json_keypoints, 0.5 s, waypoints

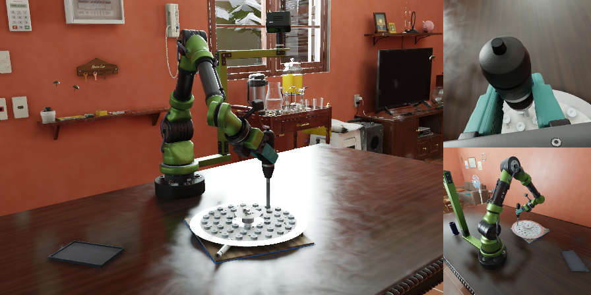R 372 54 937, -5 78 -62, 100 7 1, 36. Camera 1256 -786 1228, -77 60 -21, 62 79 -3
{"arm": {"points": [378.6, -40.0, 1011.2, 344.1, 51.8, 936.5, 400.2, 55.9, 936.9]}}

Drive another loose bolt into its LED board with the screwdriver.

{"arm": {"points": [382.8, -45.8, 1033.3, 353.3, 46.5, 958.8, 399.7, 49.9, 959.1]}}
